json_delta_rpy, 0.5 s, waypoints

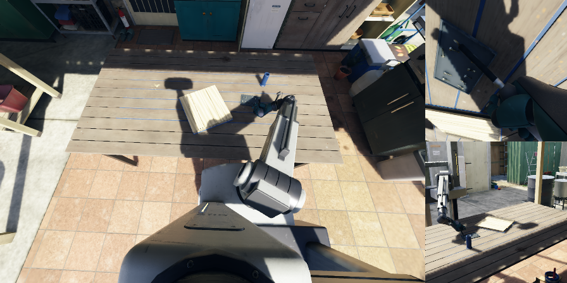R 591 -75 63, 21 98 2, -18 5 -98, 0, tips 34 66 101, 18 32 74, 5 29 74, -8 26 68, -20 27 70. Base. Camera 10 172 884, 36 1 -93, 3 -100 0

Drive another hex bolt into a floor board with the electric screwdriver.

{"arm": {"position": {"x": -16.6, "y": 4.2, "z": 3.4}, "rotation": {"roll": -5.6, "pitch": -0.2, "yaw": 7.9}, "thumb": {"thumb_x": -1.2, "thumb_y": 1.0, "thumb_z": -0.7}, "index": {"index_x": 0.6, "index_y": -0.9, "index_z": -1.4}, "middle": {"middle_x": 0.0, "middle_y": 0.0, "middle_z": -0.1}, "ring": {"ring_x": 0.0, "ring_y": 2.0, "ring_z": -14.0}, "little": {"little_x": 2.1, "little_y": -0.9, "little_z": -20.0}}, "base": {"forward": 0.0, "left": -0.1, "turn_left": 0.0}}
